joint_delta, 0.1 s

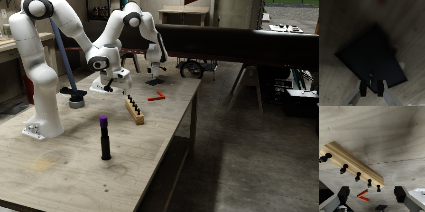R joints 56 -11 -12 161 10 22 -45, 342 -77 936, 3 17 -98, -99 15 0, 80. L joints 22 32 -55 149 68 28 117, 337 644 805, 0 0 -100, 51 -86 0, 18. Camera 1007 -1458 1511, -26 88 -40, 96 29 2

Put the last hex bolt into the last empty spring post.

L484512523494524492483500
